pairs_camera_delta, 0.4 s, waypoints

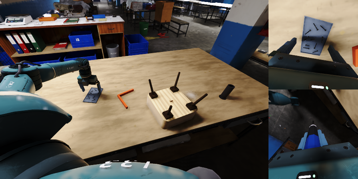R 456 86 182, 0 74 67, 35 -63 69, 31. L -299 6 779, 0 74 67, 99 8 -9, 110. Base. Head 30 42. Camera 575, 0 -74 -67

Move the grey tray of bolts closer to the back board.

R: position x=+0 y=-1 z=-1 grip=-31 | L: position x=+1 y=+25 z=+22 | base forward=+0 left=+0 turn_left=+0.0
